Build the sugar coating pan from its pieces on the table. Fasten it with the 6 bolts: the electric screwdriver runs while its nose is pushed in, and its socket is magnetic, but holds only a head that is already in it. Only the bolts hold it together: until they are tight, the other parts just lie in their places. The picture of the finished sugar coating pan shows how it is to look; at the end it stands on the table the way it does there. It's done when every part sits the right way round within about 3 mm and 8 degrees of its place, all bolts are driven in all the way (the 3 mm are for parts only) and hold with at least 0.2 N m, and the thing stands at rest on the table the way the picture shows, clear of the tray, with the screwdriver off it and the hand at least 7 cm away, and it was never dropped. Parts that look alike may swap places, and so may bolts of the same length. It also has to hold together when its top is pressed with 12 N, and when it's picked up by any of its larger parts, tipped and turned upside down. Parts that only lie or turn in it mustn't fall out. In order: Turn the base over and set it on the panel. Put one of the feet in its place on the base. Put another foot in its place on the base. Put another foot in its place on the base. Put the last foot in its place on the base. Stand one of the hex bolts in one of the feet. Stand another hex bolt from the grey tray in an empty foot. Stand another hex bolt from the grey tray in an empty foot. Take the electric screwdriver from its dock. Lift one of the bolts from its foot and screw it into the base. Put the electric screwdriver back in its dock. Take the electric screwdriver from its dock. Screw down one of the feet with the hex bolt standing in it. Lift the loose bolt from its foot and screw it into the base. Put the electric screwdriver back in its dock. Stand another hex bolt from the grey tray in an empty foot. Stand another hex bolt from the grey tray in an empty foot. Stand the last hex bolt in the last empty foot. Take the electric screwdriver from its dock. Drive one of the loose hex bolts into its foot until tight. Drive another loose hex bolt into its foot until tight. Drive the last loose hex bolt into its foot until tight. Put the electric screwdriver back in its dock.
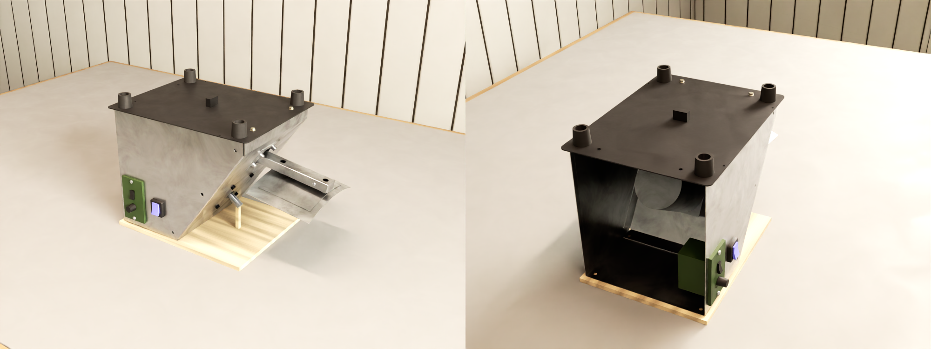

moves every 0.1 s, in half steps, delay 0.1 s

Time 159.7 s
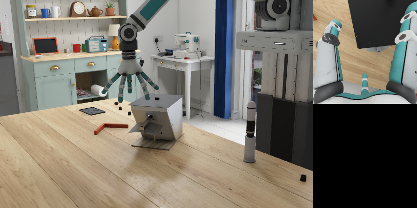C515 R474586625504600499524498403158t500409647i611464631m553573647r448572647l387464629e548459644

R540496533493430495500
R543496532492430497500
R547498535492430497500
R547498537492430497500
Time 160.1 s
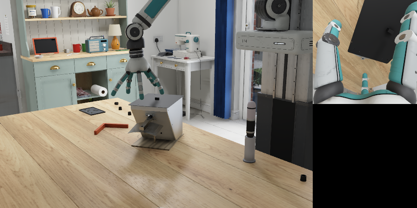C515 R483586632508600497570492429158t500409647i611464631m553573647r448572647l387464629e550454648

R547504537492438497500
R542514534494452498500
R532524524497472498500
R516526511498488499500
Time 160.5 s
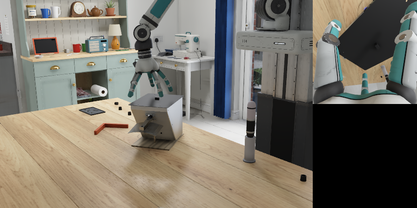C515 R493588639512599496592488463158t500409647i611464631m553573647r448572647l387464629e552450652

R507524505
R504522501
R503516499
R503508499
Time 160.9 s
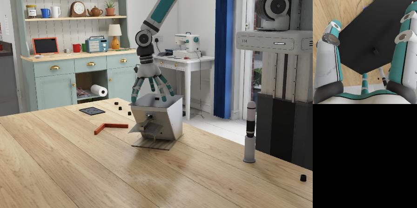C515 R494594640512599496593487466158t500409647i611464631m553573647r448572647l387464629e550453652

R503504499
R503502499
hold
hold
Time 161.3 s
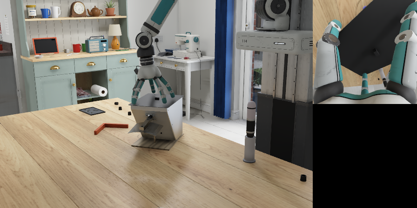C515 R494595640512599496593487466158t500409647i611464631m553573647r448572647l387464629e550453652

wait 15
R503498499
R507498497
R509498497
R508498498
R508498498t500501500
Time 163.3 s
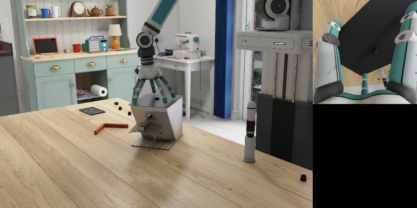C515 R495595639512599496593487466158t500409646i611464631m553573647r448572647l387464629e550453652

hold
hold
Rt500502501
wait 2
R499498502t500503501
R495500504
R495500504
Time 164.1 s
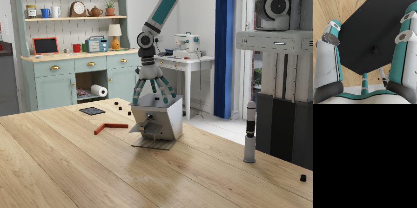C515 R495595639512599496593487466158t500409646i611464631m553573647r448572647l387464629e551453652

hold
Rt500499500
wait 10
R502498501
hold
hold
hold
hold
hold
R506498499
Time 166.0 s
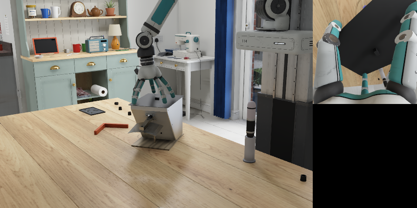C515 R494595639512599496593487466158t500410647i611464631m553573647r448572647l387464629e550453652

R508498498
R508498498
R508498498
R508498498t500501500
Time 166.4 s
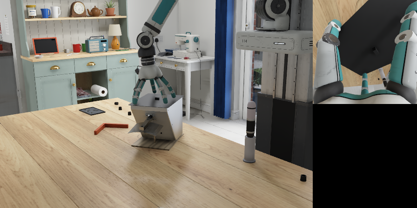C515 R495595639512599496593487466158t500409646i611464631m553573647r448572647l387464629e551453652

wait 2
Rt500502501
Rt500502501
R502498501t500503501
R495498504
R492498504
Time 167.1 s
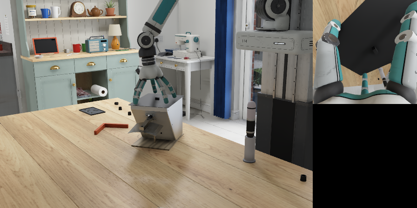C515 R496595639512599496593487466158t500409646i611464631m553573647r448572647l387464629e551452651

hold
Rt500499500
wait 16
R504498501
R508498498
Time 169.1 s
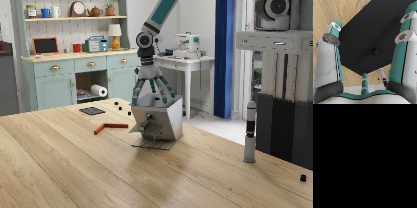C515 R495595639512599496593487466158t500410647i611464631m553573647r448572647l387464629e550453652

R508500498
R508500498
hold
hold
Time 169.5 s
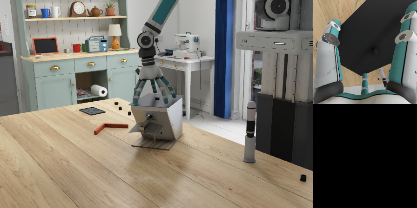C515 R496595639512599496593487466158t500409646i611464631m553573647r448572647l387464629e551452651

hold
hold
Rt500502500
R502498501
R496498502
R492498504
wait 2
